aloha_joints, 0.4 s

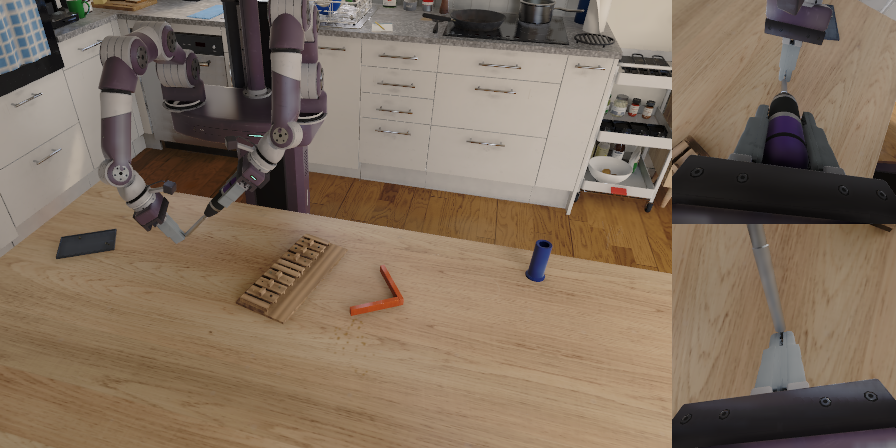R joints -6 46 28 77 42 45 42, 460 -41 80, -16 46 -87, 94 34 0, 2. L joints 9 8 49 101 78 45 31, 416 87 194, 23 -67 -71, -94 -33 1, 35. Torso joints 712. Base. Camera 1396 602 876, -79 -19 -58, -23 97 0
[0.154, 0.133, 0.856, 1.771, 1.366, 0.792, 0.548, 0.37, -0.105, 0.798, 0.493, 1.347, 0.738, 0.783, 0.726, 0.02, 0.712, 0.000, 0.000, 0.000]

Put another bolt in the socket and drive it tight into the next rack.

[0.156, 0.128, 0.861, 1.772, 1.377, 0.794, 0.538, 0.27, -0.106, 0.808, 0.481, 1.333, 0.728, 0.795, 0.739, 0.00, 0.712, 0.000, 0.000, 0.000]
